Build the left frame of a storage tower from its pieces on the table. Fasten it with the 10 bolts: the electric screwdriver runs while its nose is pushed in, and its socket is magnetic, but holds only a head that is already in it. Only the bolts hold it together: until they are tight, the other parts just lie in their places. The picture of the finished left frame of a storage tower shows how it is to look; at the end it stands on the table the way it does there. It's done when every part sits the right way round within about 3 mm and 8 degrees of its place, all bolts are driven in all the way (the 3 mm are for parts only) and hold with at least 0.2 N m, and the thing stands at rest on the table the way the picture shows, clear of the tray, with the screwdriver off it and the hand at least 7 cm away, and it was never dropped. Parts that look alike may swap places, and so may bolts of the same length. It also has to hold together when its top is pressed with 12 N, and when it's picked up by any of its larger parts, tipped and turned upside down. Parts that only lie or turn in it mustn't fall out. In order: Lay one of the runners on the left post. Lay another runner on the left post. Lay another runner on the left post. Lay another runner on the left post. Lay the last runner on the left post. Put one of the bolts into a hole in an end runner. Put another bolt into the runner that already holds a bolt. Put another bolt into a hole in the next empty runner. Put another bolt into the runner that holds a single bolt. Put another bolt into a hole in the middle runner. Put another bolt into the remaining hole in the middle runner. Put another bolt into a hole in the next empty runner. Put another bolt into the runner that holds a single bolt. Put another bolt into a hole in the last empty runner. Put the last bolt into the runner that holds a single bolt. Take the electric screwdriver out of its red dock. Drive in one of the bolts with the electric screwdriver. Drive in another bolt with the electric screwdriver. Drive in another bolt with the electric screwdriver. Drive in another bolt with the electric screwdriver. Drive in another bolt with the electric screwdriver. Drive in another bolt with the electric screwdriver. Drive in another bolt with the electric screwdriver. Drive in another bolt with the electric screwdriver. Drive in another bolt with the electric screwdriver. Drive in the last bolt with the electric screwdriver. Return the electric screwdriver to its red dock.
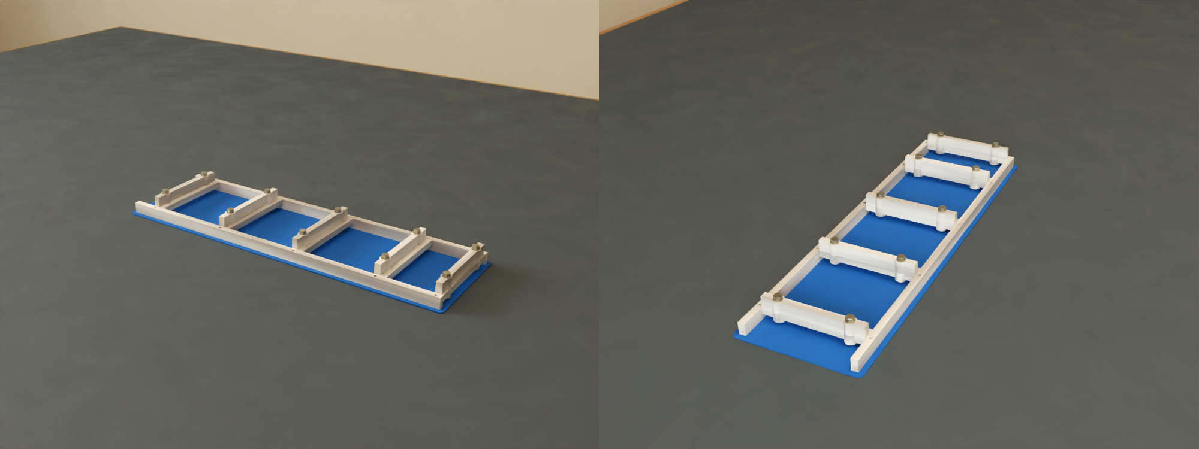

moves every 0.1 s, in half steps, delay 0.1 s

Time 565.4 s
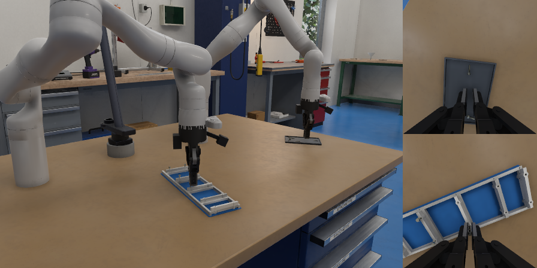C515 R498592465500600496510496401006e443490414 L615593596499600500489500401010e568455619

hold
hold
hold
hold
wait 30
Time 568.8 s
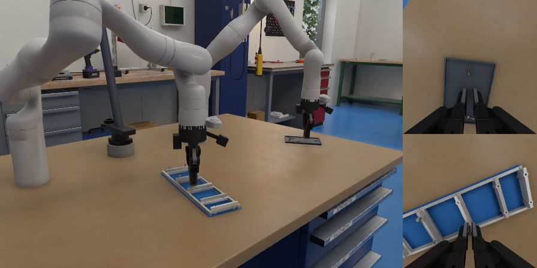C515 R498592465500600496510496401006e443490414 L615593596499600500489500401010e568455619

hold
hold
hold
hold
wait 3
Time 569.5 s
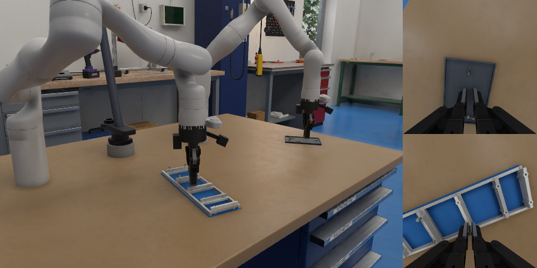C515 R498592465500600496510496401006e443490414 L615593596499600500489500401010e568455619

hold
hold
hold
hold
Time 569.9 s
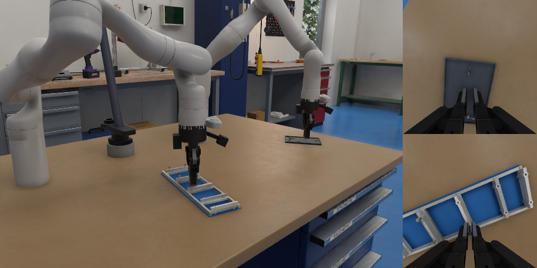C515 R498592465500600496510496401006e443490414 L615593596499600500489500401010e568455619

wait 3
R499512499
R499510499
R500508500
hold
R500510500
R499512499
R500514500
R500516500
hold
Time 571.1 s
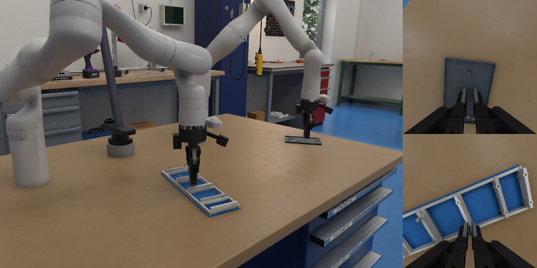C515 R498592465500600495510495401006e443490414 L615593596499600500489500401010e568455619

hold
hold
hold
hold
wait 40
